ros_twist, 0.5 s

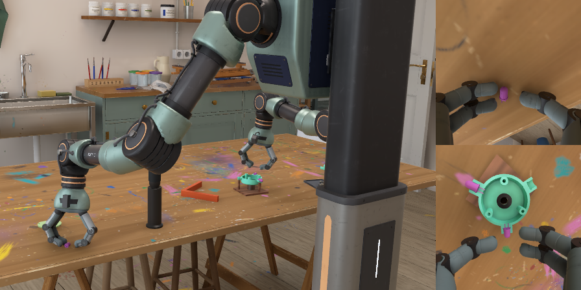R 552 -238 70, 11 7 -99, 82 56 13, 26, tips 0 -22 130, 12 21 131, -12 21 130. L 373 502 2, -15 15 -98, -72 -69 0, 26, tips 0 22 130, 12 -21 130, -12 -21 130. Base. Camera -900 967 553, 79 -57 -21, -58 -82 3

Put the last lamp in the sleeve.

right_twist: {linear: {x: 0.000, y: 0.000, z: 0.000}, angular: {x: 0.00, y: 0.00, z: 0.00}}
right_gripper: {position: 0.026}
right_thumb: {thumb_x: 0.000, thumb_y: 0.000, thumb_z: 0.000}
right_index: {index_x: 0.000, index_y: 0.000, index_z: 0.000}
right_middle: {middle_x: 0.000, middle_y: 0.000, middle_z: 0.000}
left_twist: {linear: {x: -0.010, y: -0.010, z: -0.001}, angular: {x: 0.00, y: 0.00, z: 0.00}}
left_gripper: {position: 0.015}
left_thumb: {thumb_x: 0.000, thumb_y: -0.012, thumb_z: -0.004}
left_index: {index_x: 0.000, index_y: 0.011, index_z: -0.003}
left_middle: {middle_x: 0.000, middle_y: 0.011, middle_z: -0.004}
cmd_vel: {linear: {x: 0.000, y: 0.000}, angular: {z: 0.000}}
